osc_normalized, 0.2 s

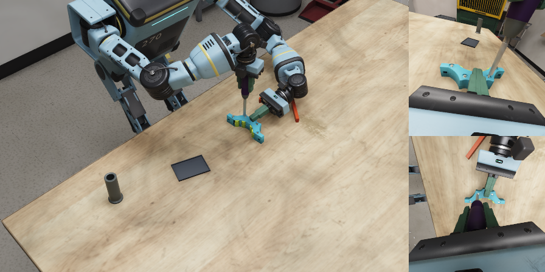R 529 22 175, -3 6 -100, 96 26 -1, 29. L 564 30 46, -17 -95 -24, -98 18 -1, 0. Base. Camera 1423 -960 1251, -54 47 -70, 68 73 -4

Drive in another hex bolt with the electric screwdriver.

[0.000, 0.000, 0.000, 0.000, 0.000, 0.000, 1.00, 0.000, 0.000, 0.000, 0.000, 0.000, 0.000, 1.00, 0.000, 0.000, 0.000]
